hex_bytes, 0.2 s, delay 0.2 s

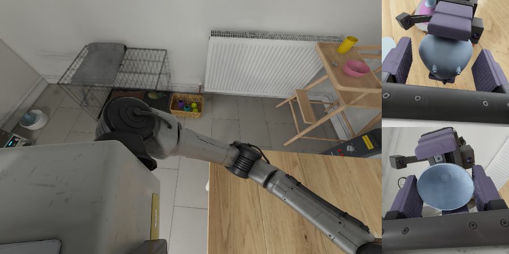R 302 400 -248, 35 -43 83, 61 78 14, 66. L 305 399 -240, -21 37 -90, -71 58 40, 83. Base. Camera 627, 0 87 50, 100 0 0

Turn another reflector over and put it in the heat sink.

7FA80079D8008008006998078017718008008000F3800800800
